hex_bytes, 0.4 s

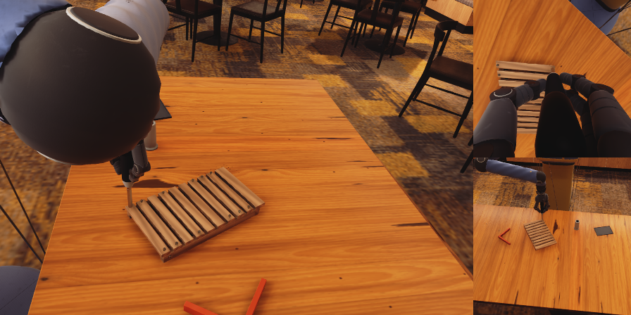R -192 559 692, -3 100 0, -64 -2 76, 15, tips 0 -20 175, 15 22 178, -15 15 175. Base. Camera 708, 6 58 81, 100 -10 0

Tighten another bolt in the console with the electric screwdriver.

8007FF7DD800800800FE6800800800800800800800800800800800800
